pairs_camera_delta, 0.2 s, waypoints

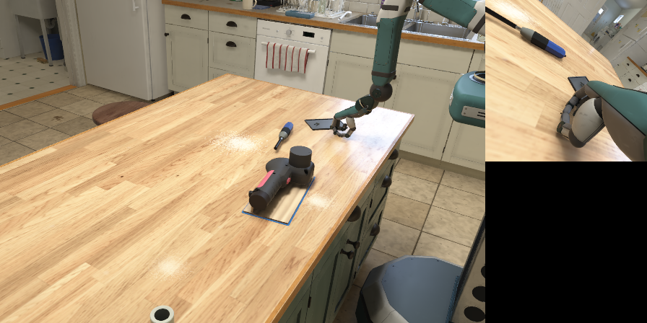R 373 -91 1591, -7 91 42, -71 -34 62, 0, tips 18 40 106, 20 53 107, 7 43 69. Base. Camera 653, 4 -88 -47

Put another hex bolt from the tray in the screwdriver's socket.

position x=+0 y=-3 z=-1 rotation rx=+0.0 ry=+0.1 rz=+0.0 thumb thumb_x=+0 thumb_y=+2 thumb_z=-1 index index_x=-1 index_y=-2 index_z=-1 middle middle_x=+0 middle_y=+0 middle_z=-3 | base forward=+0 left=+0 turn_left=+0.0
